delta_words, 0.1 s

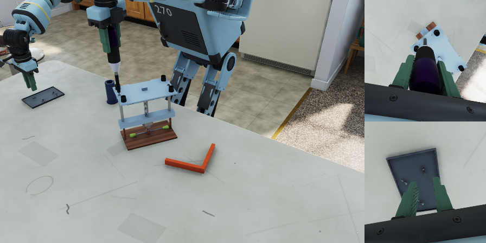R -632 702 1238, 0 100 0, -76 0 65, 26. L -211 403 947, 0 100 1, 50 -1 87, 37. Base. Camera 762, -1 58 81, 100 1 0

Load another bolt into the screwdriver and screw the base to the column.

R right 0 L down 2 close 36 B500500500
